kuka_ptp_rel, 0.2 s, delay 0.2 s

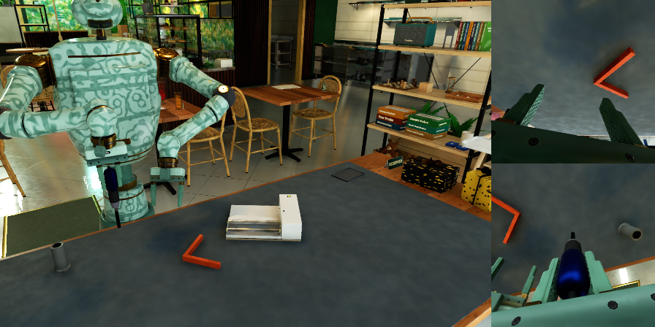R joints 71 26 -73 91 110 -118 106, 480 -114 1046, 2 0 -100, -8 -100 0, 35. L joints 72 29 -109 103 50 -59 80, 448 56 914, 42 -28 -87, 56 83 0, 80. Torso joints 449. Base. Camera 1490 -257 1505, -79 48 -39, 52 85 0

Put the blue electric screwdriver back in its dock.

R: PTP_REL {A1 -1.11, A2 7.66, A3 -0.43, A4 5.28, A5 -0.61, A6 2.54, A7 9.87}
R: GRIP(24.3)
